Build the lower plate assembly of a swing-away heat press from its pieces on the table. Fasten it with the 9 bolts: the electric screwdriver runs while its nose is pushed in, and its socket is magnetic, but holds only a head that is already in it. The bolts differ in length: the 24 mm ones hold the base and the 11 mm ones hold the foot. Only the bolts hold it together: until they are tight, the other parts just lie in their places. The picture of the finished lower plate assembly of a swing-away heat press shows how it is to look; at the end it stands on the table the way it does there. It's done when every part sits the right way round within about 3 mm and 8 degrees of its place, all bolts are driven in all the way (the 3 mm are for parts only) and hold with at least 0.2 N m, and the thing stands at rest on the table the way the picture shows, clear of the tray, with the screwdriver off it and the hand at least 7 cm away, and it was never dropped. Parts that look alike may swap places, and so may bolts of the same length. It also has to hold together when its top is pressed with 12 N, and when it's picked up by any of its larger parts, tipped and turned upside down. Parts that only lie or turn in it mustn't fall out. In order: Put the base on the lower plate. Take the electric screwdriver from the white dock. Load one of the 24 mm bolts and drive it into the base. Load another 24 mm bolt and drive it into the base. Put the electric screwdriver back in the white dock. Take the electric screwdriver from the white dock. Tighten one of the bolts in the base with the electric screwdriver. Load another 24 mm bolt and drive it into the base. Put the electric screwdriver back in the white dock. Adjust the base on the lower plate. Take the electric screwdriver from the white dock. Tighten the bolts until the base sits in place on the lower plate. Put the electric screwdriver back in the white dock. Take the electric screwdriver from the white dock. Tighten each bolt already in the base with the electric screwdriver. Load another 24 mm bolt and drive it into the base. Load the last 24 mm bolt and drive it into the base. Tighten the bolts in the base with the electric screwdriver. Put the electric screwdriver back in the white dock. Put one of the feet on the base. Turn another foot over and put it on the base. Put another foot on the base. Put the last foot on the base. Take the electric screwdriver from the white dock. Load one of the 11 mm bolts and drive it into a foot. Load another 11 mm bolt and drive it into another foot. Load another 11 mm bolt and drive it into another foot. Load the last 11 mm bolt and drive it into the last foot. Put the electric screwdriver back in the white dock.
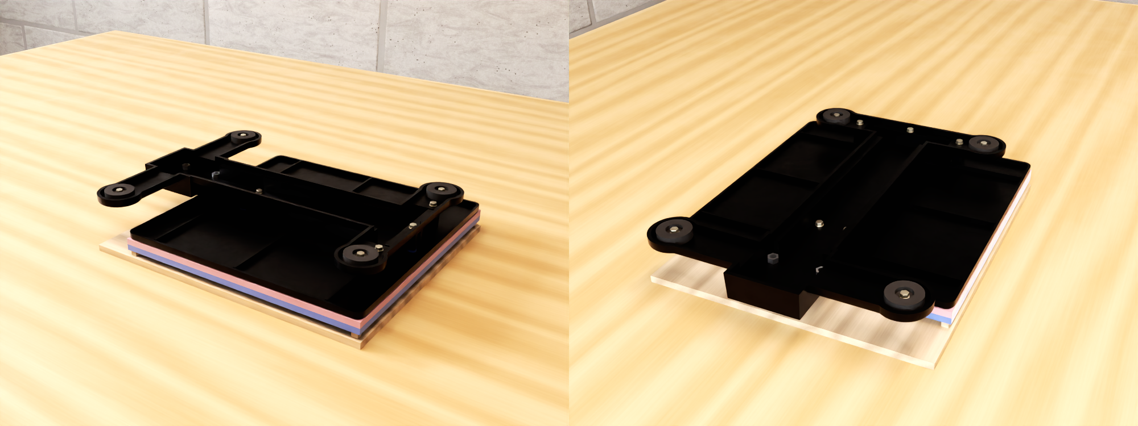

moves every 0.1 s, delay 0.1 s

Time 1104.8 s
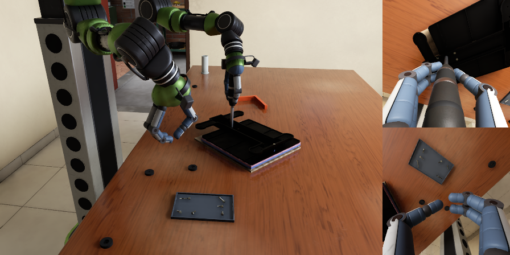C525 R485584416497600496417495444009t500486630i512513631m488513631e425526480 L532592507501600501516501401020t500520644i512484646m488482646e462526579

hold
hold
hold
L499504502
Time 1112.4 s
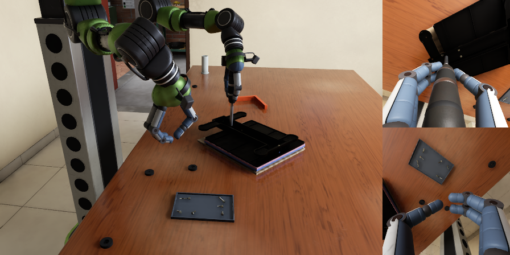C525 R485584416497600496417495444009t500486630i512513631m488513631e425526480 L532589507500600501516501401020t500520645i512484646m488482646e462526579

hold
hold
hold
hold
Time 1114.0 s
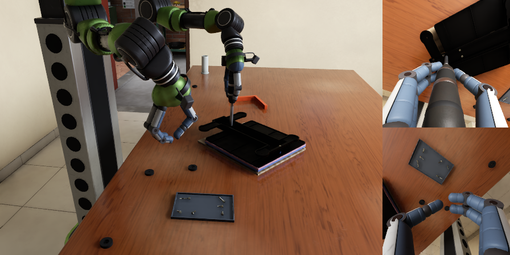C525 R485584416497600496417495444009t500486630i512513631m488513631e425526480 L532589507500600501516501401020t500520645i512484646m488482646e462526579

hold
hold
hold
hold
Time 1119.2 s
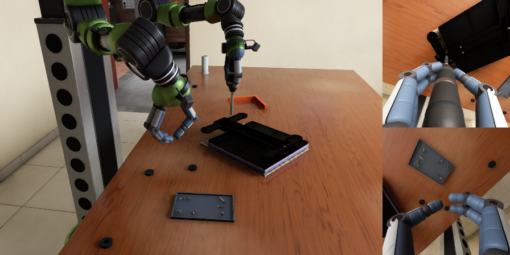C525 R485584416497600496417495444009t500486630i512513631m488513631e425526480 L532579507500600501516501401020t500520645i512484646m488482646e462526579

hold
hold
hold
hold
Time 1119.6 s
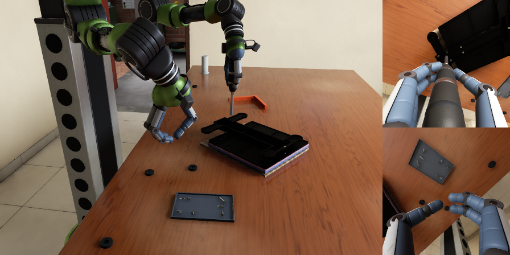C525 R485584416497600496417495444009t500486630i512513631m488513631e425526480 L532579507500600501516501401020t500520645i512484646m488482646e462526579

hold
hold
hold
hold
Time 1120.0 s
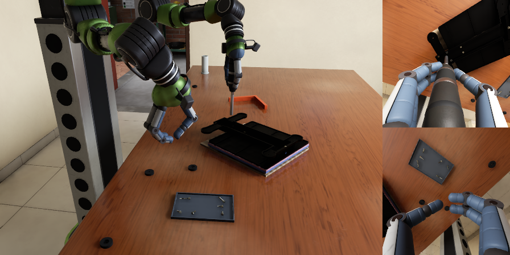C525 R485584416497600496417495444009t500486630i512513631m488513631e425526480 L532579507500600501516501401020t500520645i512484646m488482646e462526579

hold
hold
hold
hold
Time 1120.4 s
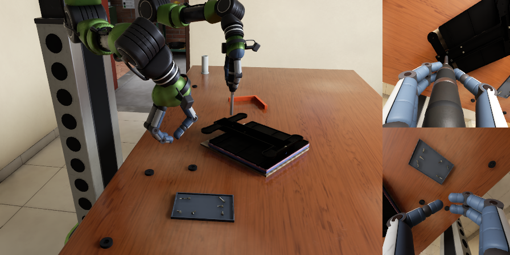C525 R485584416497600496417495444009t500486630i512513631m488513631e425526480 L532579507500600501516501401020t500520645i512484646m488482646e462526579

hold
hold
hold
hold
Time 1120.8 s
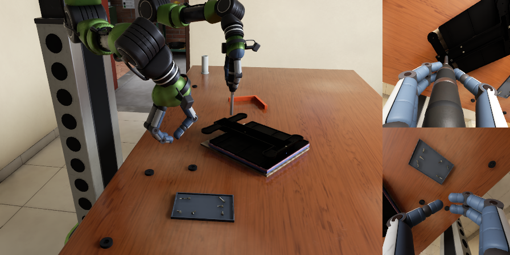C525 R485584416497600496417495444009t500486630i512513631m488513631e425526480 L532579507500600501516501401020t500520645i512484646m488482646e462526579

hold
hold
hold
hold
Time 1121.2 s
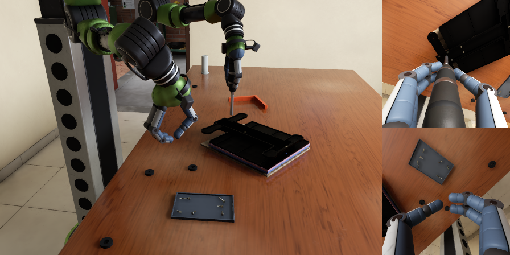C525 R485584416497600496417495444009t500486630i512513631m488513631e425526480 L532579507500600501516501401020t500520645i512484646m488482646e462526579

hold
hold
hold
hold
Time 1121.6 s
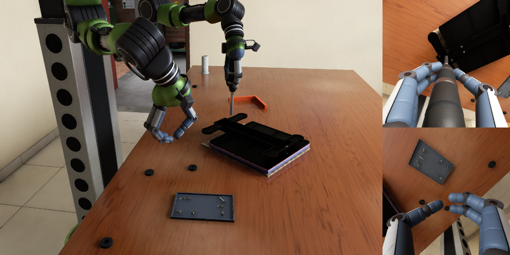C525 R485584416497600496417495444009t500486630i512513631m488513631e425526480 L532579507500600501516501401020t500520645i512484646m488482646e462526579

hold
hold
hold
hold
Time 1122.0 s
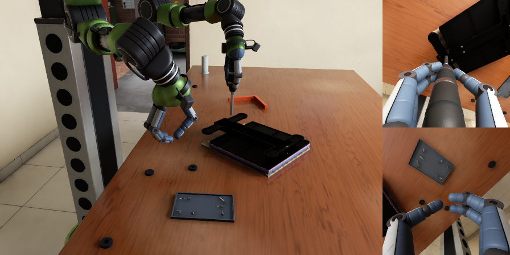C525 R485584416497600496417495444009t500486630i512513631m488513631e425526480 L532579507500600501516501401020t500520645i512484646m488482646e462526579

hold
hold
hold
hold
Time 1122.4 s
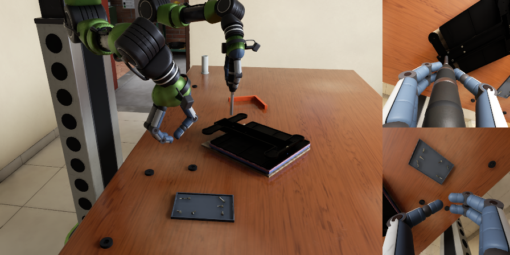C525 R485584416497600496417495444009t500486630i512513631m488513631e425526480 L532579507500600501516501401020t500520645i512484646m488482646e462526579

hold
hold
hold
hold
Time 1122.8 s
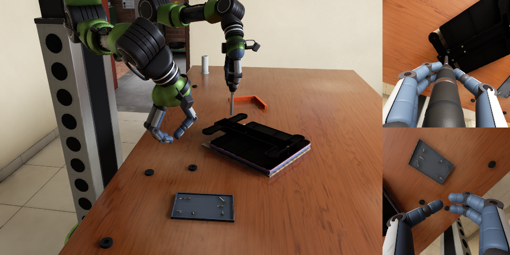C525 R485584416497600496417495444009t500486630i512513631m488513631e425526480 L532579507500600501516501401020t500520645i512484646m488482646e462526579

hold
hold
hold
hold
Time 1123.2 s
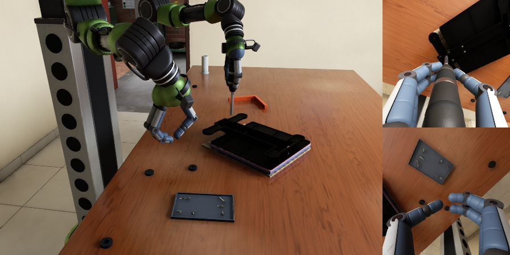C525 R485584416497600496417495444009t500486630i512513631m488513631e425526480 L532579507500600501516501401020t500520645i512484646m488482646e462526579

hold
hold
hold
hold
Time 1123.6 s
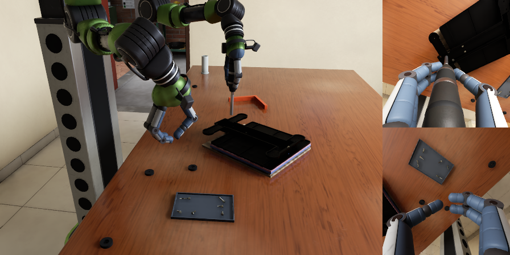C525 R485584416497600496417495444009t500486630i512513631m488513631e425526480 L532579507500600501516501401020t500520645i512484646m488482646e462526579

hold
hold
hold
hold
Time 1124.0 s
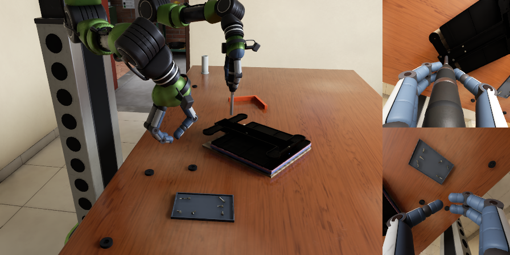C525 R485584416497600496417495444009t500486630i512513631m488513631e425526480 L532579507500600501516501401020t500520645i512484646m488482646e462526579

hold
hold
hold
hold
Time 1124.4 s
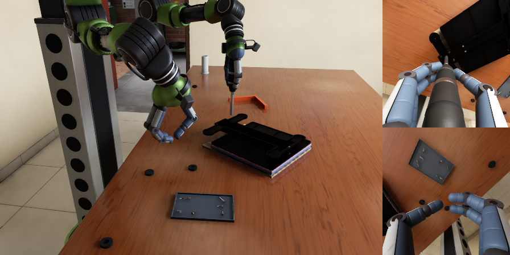C525 R485584416497600496417495444009t500486630i512513631m488513631e425526480 L532579507500600501516501401020t500520645i512484646m488482646e462526579

hold
hold
hold
hold
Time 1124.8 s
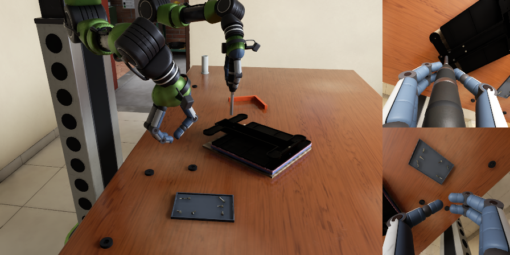C525 R485584416497600496417495444009t500486630i512513631m488513631e425526480 L532579507500600501516501401020t500520645i512484646m488482646e462526579

hold
hold
hold
hold
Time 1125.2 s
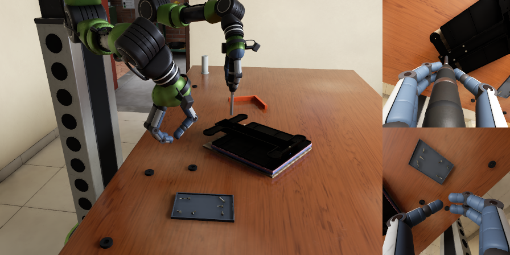C525 R485584416497600496417495444009t500486630i512513631m488513631e425526480 L532579507500600501516501401020t500520645i512484646m488482646e462526579

hold
hold
hold
hold
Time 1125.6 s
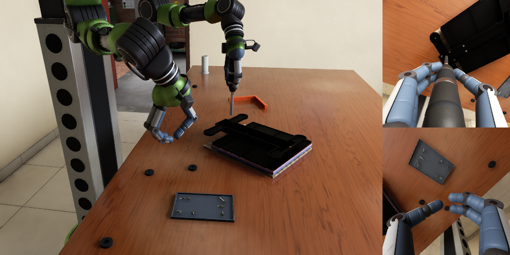C525 R485584416497600496417495444009t500486630i512513631m488513631e425526480 L532579507500600501516501401020t500520645i512484646m488482646e462526579

hold
hold
hold
hold
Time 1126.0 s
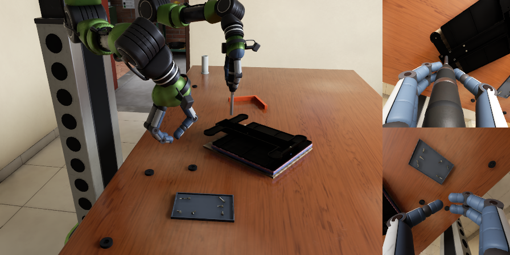C525 R485584416497600496417495444009t500486630i512513631m488513631e425526480 L532579507500600501516501401020t500520645i512484646m488482646e462526579

hold
hold
hold
hold
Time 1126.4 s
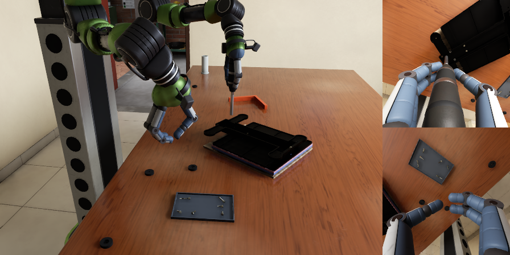C525 R485584416497600496417495444009t500486630i512513631m488513631e425526480 L532579507500600501516501401020t500520645i512484646m488482646e462526579

hold
hold
hold
hold
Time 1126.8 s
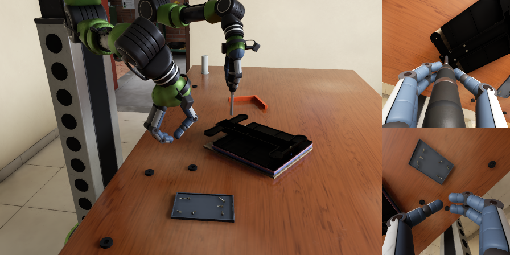C525 R485584416497600496417495444009t500486630i512513631m488513631e425526480 L532579507500600501516501401020t500520645i512484646m488482646e462526579

hold
hold
hold
hold
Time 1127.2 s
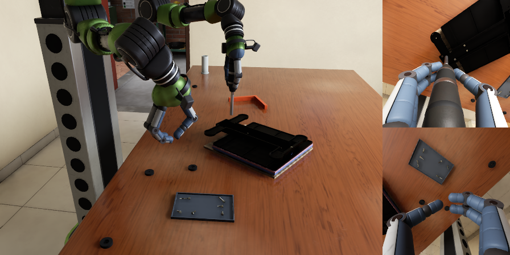C525 R485584416497600496417495444009t500486630i512513631m488513631e425526480 L532579507500600501516501401020t500520645i512484646m488482646e462526579

hold
Lm500527487
hold
hold
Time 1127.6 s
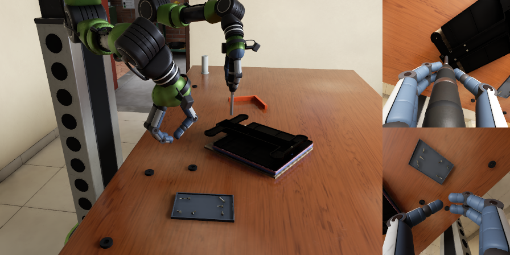C525 R485584416497600496417495444009t500486630i512513631m488513631e425526480 L532579507500600501516501401020t500520645i512484646m488482646e462526579

hold
hold
hold
hold
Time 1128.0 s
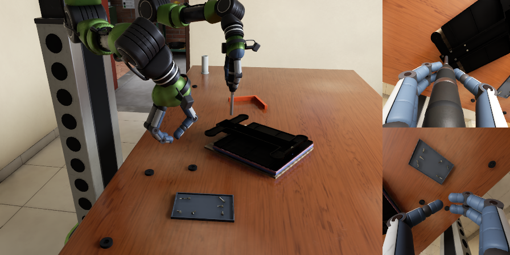C525 R485584416497600496417495444009t500486630i512513631m488513631e425526480 L532579507500600501516501401020t500520645i512484646m488482646e462526579

hold
hold
hold
hold
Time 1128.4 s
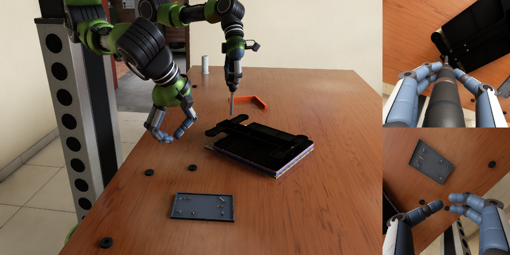C525 R485584416497600496417495444009t500486630i512513631m488513631e425526480 L532579507500600501516501401020t500520645i512484646m488482646e462526579

L500498500
L502498498
L504497495500498500500
L509496490500496500500
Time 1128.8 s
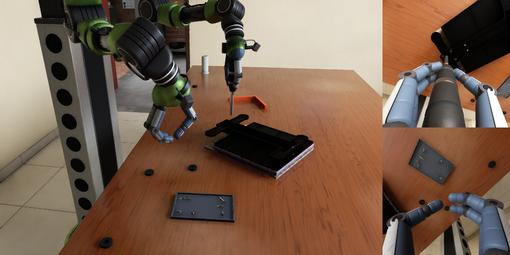C525 R485584416497600496417495444009t500486630i512513631m488513631e425526480 L532579507500600501516501401020t500520645i512484646m488482646e462526579

L513494484500494500500
L519493478500492500500
L521494474500491500500
L521497474500490500500
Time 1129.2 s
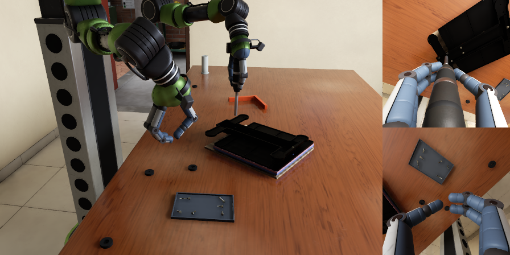C525 R485584416497600496417495444009t500486630i512513631m488513631e425526480 L536578502500600501522501403020t500520645i512484646m488482646e468525574

L518502476500491500500
L513508483
L508512489500496499500
L504514495
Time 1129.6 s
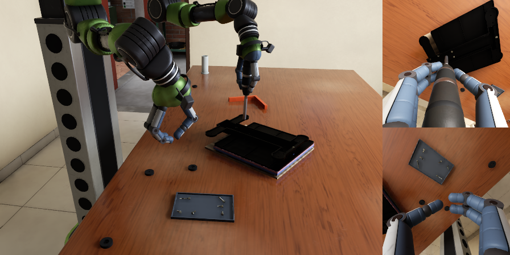C525 R485584416497600496417495444009t500486630i512513631m488513631e425526480 L542579495499600502531502405020t500520645i512484646m488482646e473524568

L501514499
L500511500
L500508501
hold
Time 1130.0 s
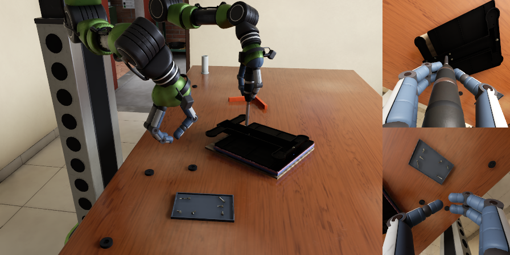C525 R485584416497600496417495444009t500486630i512513631m488513631e425526480 L543584494500600502532502405020t500520645i512484646m488482646e473524568

hold
hold
hold
hold
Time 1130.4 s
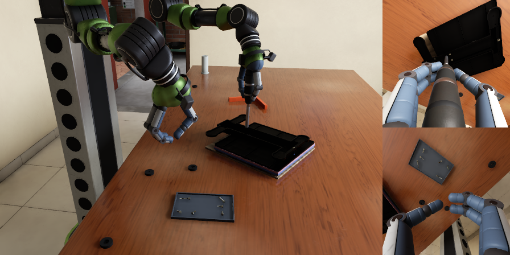C525 R485584416497600496417495444009t500486630i512513631m488513631e425526480 L543585494500600502532502405020t500520645i512484646m488482646e473524568

hold
hold
hold
hold
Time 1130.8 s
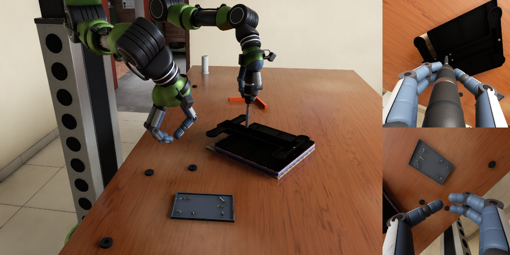C525 R485584416497600496417495444009t500486630i512513631m488513631e425526480 L543585494500600502532502405020t500520645i512484646m488482646e473524568

hold
hold
hold
hold
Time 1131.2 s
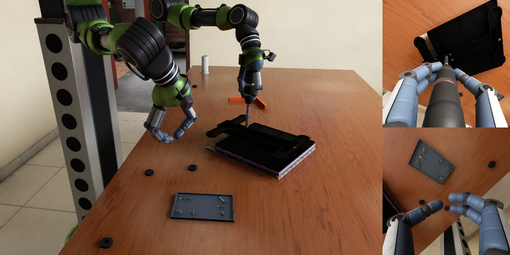C525 R485584416497600496417495444009t500486630i512513631m488513631e425526480 L543585494500600502532502405020t500520645i512484646m488482646e473524568

hold
hold
hold
hold
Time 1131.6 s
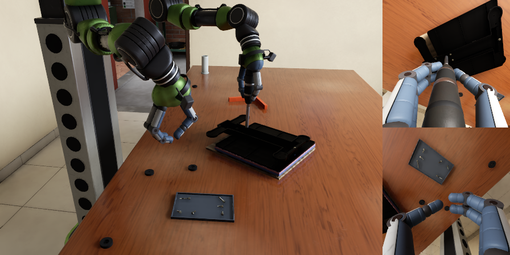C525 R485584416497600496417495444009t500486630i512513631m488513631e425526480 L543585494500600502532502405020t500520645i512484646m488482646e473524568

hold
hold
hold
hold
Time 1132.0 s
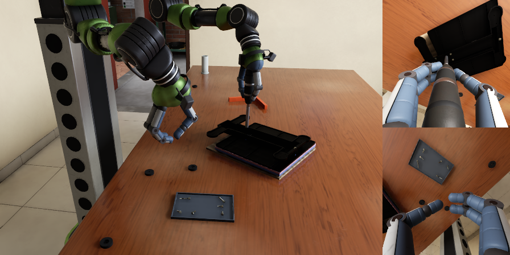C525 R485584416497600496417495444009t500486630i512513631m488513631e425526480 L543585494500600502532502405020t500520645i512484646m488482646e473524568

hold
hold
hold
hold
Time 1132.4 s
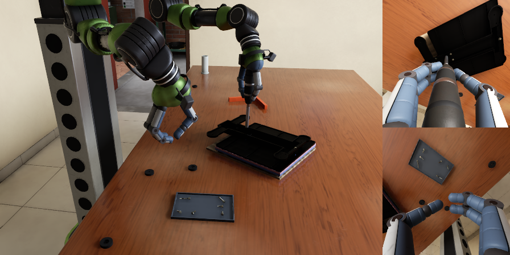C525 R485584416497600496417495444009t500486630i512513631m488513631e425526480 L543585494500600502532502405020t500520645i512484646m488482646e473524568

hold
hold
hold
hold
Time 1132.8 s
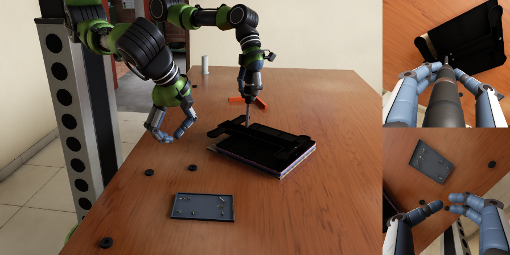C525 R485584416497600496417495444009t500486630i512513631m488513631e425526480 L543585494500600502532502405020t500520645i512484646m488482646e473524568

hold
hold
hold
hold
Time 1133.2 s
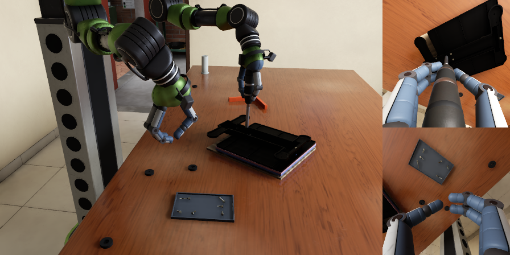C525 R485584416497600496417495444009t500486630i512513631m488513631e425526480 L543585494500600502532502405020t500520645i512484646m488482646e473524568

hold
hold
hold
hold
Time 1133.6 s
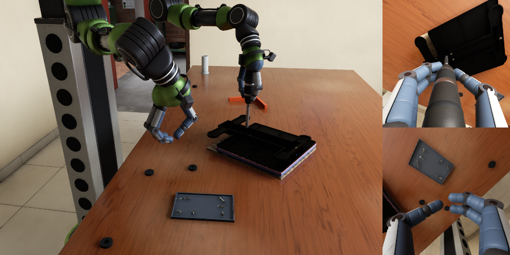C525 R485584416497600496417495444009t500486630i512513631m488513631e425526480 L543585494500600502532502405020t500520645i512484646m488482646e473524568

hold
hold
hold
hold
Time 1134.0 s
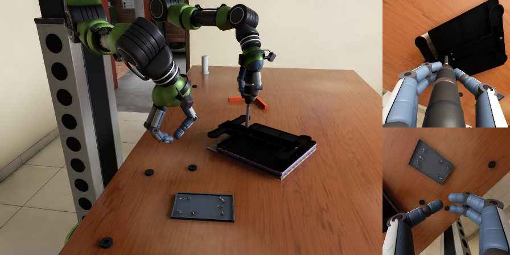C525 R485584416497600496417495444009t500486630i512513631m488513631e425526480 L543585494500600502532502405020t500520645i512484646m488482646e473524568

hold
hold
hold
hold
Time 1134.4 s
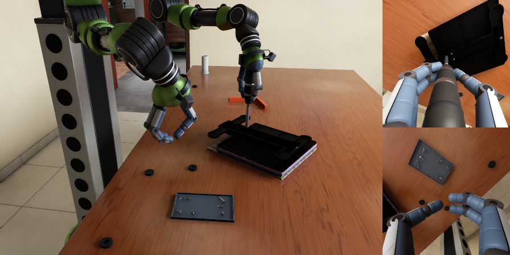C525 R485584416497600496417495444009t500486630i512513631m488513631e425526480 L543585494500600502532502405020t500520645i512484646m488482646e473524568

L500499499
L503499496
L506499492
L507500490
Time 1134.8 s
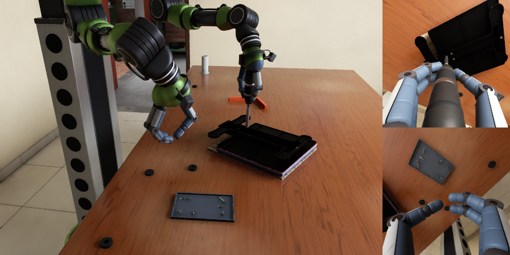C525 R485584416497600496417495444009t500486630i512513631m488513631e425526480 L544585493500600502532501405020t500520645i512484646m488482646e474523567

L506501489
L505501491
L504500493
hold
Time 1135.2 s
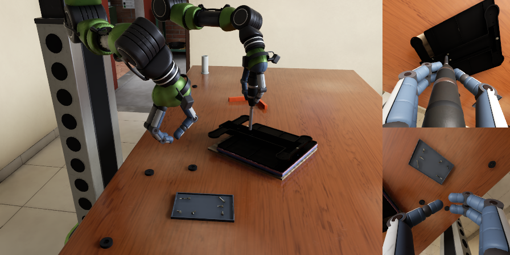C525 R485584416497600496417495444009t500486630i512513631m488513631e425526480 L546586490500600502532502405020t500520645i512484646m488482646e477522564

hold
hold
hold
hold
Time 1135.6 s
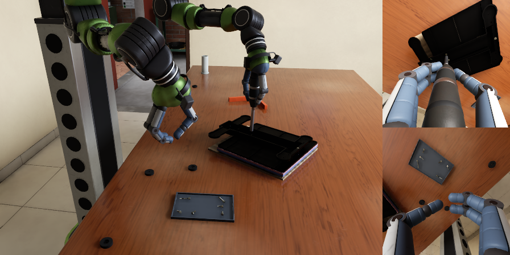C525 R485584416497600496417495444009t500486630i512513631m488513631e425526480 L546586489500600502532502405020t500520645i512484646m488482646e477522564

hold
hold
L499498501
hold
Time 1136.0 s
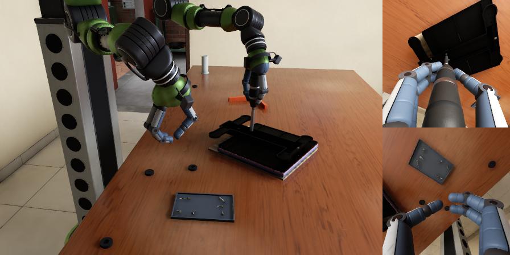C525 R485584416497600496417495444009t500486630i512513631m488513631e425526480 L546586489500600502532502405020t500520645i512484646m488482646e477522564

hold
hold
hold
hold
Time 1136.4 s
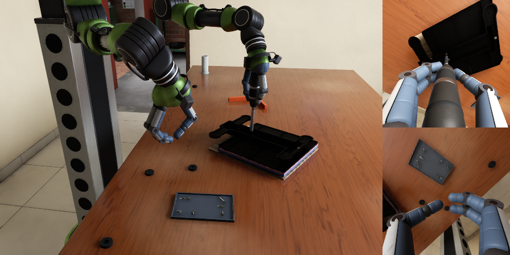C525 R485584416497600496417495444009t500486630i512513631m488513631e425526480 L546586489500600502532502405020t500520645i512484646m488482646e477522564

hold
hold
hold
hold
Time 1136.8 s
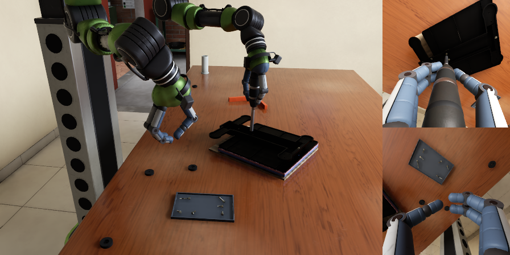C525 R485584416497600496417495444009t500486630i512513631m488513631e425526480 L546586489500600502532502405020t500520645i512484646m488482646e477522564

hold
hold
hold
Lm500527486
